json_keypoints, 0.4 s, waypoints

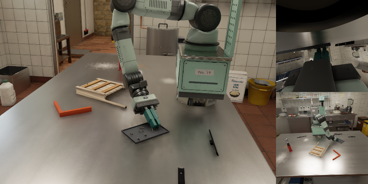R 183 330 21, -48 72 -50, -83 -55 0, 7. Camera 167 1158 469, 9 -93 -36, -99 -11 3
{"arm": {"points": [240.4, 243.4, 80.7, 193.8, 337.5, 21.1, 171.6, 322.7, 21.1]}}

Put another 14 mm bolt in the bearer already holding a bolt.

{"arm": {"points": [248.2, 237.2, 107.8, 203.0, 330.1, 45.5, 183.9, 316.2, 43.2]}}
